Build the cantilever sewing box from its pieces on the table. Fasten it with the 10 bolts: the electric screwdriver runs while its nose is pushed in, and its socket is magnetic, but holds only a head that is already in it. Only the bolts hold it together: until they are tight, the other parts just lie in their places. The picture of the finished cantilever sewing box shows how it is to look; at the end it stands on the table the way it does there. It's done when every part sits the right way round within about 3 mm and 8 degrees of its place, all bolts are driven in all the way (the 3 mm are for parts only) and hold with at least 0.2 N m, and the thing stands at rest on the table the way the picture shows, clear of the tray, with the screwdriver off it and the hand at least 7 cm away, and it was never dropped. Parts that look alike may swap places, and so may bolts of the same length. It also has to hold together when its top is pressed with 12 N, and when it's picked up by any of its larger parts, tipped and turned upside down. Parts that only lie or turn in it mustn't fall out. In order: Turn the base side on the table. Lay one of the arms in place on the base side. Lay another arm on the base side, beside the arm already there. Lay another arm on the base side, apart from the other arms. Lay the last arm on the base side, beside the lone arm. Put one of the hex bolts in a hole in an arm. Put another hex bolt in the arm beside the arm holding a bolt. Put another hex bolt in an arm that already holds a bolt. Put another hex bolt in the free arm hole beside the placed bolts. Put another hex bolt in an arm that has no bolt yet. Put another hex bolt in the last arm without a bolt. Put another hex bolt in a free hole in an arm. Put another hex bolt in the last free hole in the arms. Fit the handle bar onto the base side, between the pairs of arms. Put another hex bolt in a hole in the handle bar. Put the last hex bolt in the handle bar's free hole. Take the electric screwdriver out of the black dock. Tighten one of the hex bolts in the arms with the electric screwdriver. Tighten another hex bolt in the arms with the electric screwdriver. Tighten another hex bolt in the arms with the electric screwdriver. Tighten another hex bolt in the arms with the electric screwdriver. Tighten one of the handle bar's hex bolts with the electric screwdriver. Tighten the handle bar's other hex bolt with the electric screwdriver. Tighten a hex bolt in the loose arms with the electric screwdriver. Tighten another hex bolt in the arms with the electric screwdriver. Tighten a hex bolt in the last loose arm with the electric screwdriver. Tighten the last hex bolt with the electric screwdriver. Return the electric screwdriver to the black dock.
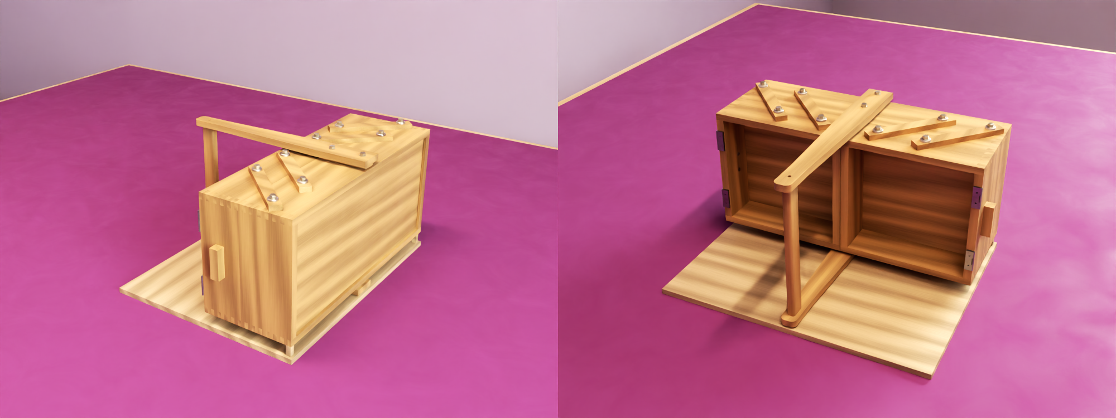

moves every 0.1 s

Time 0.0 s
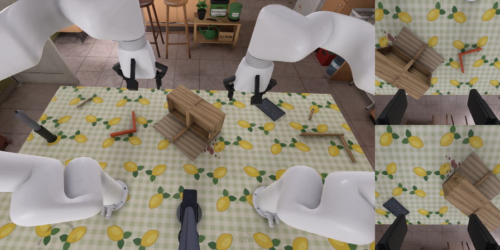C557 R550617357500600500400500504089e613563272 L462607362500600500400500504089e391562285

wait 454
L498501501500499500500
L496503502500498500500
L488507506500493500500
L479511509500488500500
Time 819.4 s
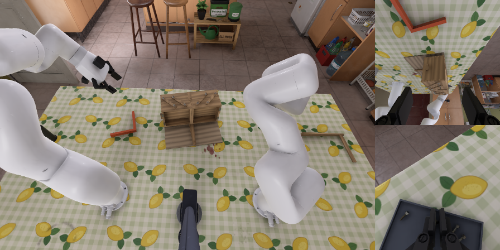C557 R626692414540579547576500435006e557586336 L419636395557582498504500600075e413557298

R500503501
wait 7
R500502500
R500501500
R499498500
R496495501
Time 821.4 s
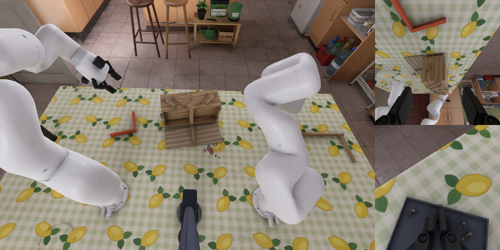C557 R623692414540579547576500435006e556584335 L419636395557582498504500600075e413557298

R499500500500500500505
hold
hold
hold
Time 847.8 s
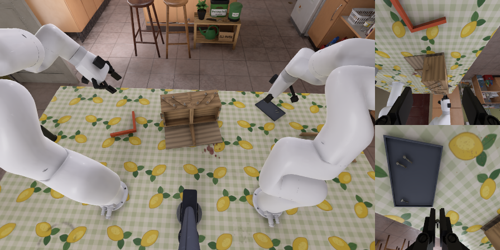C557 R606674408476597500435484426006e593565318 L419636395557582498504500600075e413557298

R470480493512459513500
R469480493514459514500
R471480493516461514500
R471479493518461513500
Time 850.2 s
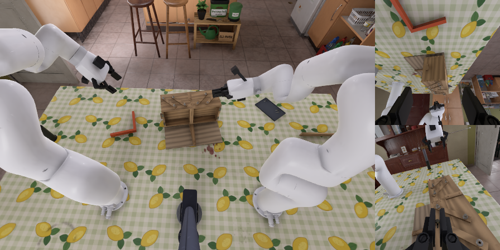C557 R529644388403523499503518598006e589561308 L419636395557582498504500600075e413557298

R486515496518496506500
R492511499510499503500
R496506500
hold
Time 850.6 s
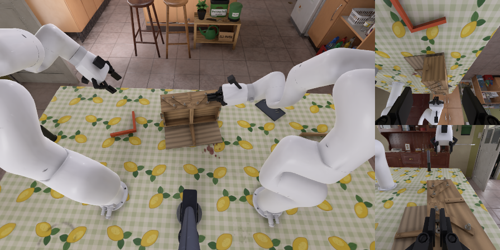C557 R525649388401517499499500600006e591563313 L419636395557582498504500600075e413557298

hold
R500500501
hold
hold
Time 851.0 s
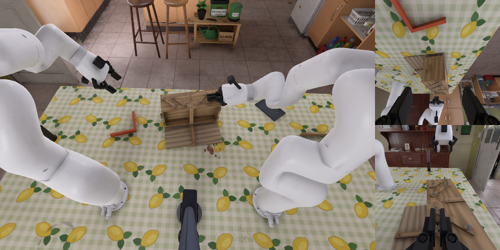C557 R525649388402517499499500600006e591563313 L419636395557582498504500600075e413557298

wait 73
R500502500
R500504501
R500504501
R500503501
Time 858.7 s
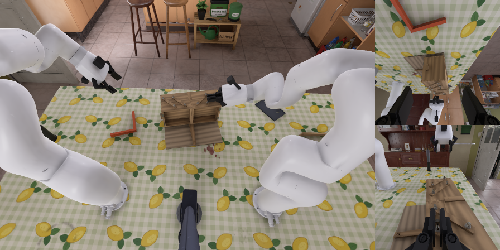C557 R525650388402517499499500600006e591563314 L419636395557582498504500600075e413557298

R501502500
R501502499
hold
R500502500
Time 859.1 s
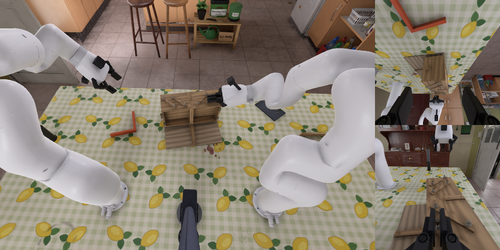C557 R525651388402517499499500600006e591563314 L419636395557582498504500600075e413557298

hold
R500502500
R501502500
hold
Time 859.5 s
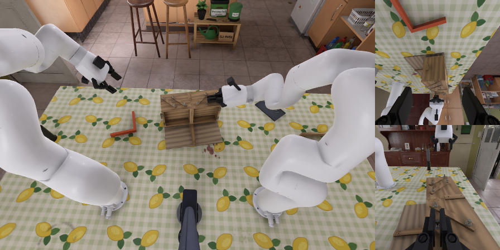C557 R525652388402517499499500600006e592564315 L419636395557582498504500600075e413557298

R500501500
hold
hold
hold
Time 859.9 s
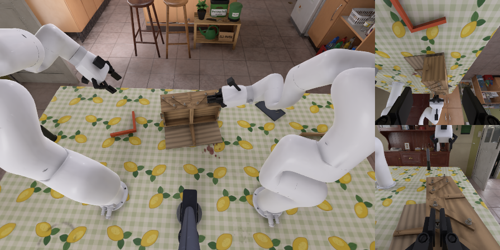C557 R525652388402517499499500600006e592564315 L419636395557582498504500600075e413557298

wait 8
R500500500500500500514
R500500500500500500506
hold
hold
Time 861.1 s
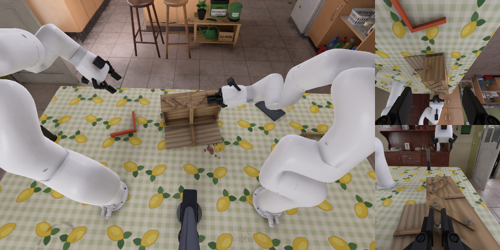C557 R525652388402517499499500600013e592564315 L419636395557582498504500600075e413557298

hold
hold
hold
hold
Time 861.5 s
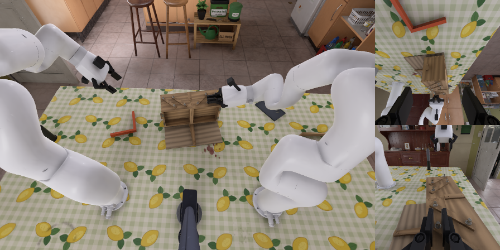C557 R525652388402517499499500600012e592564315 L419636395557582498504500600075e413557298

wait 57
R501499500
R501497500
R506490502498501498500
R513481504496501496511
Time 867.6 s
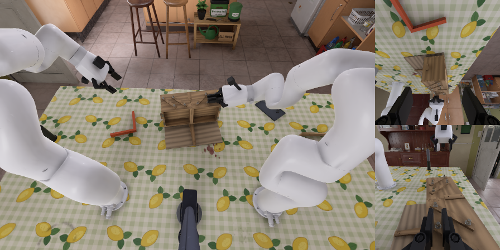C557 R526650388402518499499501600012e591563313 L419636395557582498504500600075e413557298

R524477509492502491500
R533479512487503487500
R541486516484505483500
R545495517482507481500
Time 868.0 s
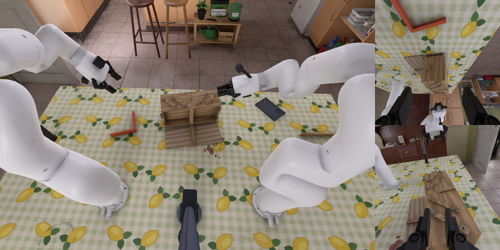C557 R537642392405531500504514599023e589560305 L419636395557582498504500600075e413557298

R548502519482509480500
R548509519482510480500
R548514520483511480500
R545517520483512480500
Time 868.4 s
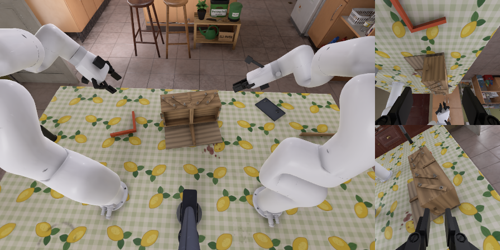C557 R557644399418557500524535590023e591560306 L419636395557582498504500600075e413557298

R544520520484513479500
R542522519486514479500
R543523519487516479500
R544525518488517479500
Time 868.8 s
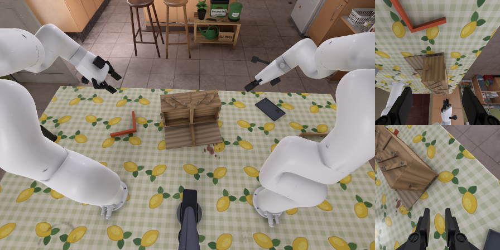C557 R578654409440580500557542571023e593563313 L419636395557582498504500600075e413557298

R543525517490517480500
R544526517491518480500e506509516
R543526517492519480500
R543528517493519479500
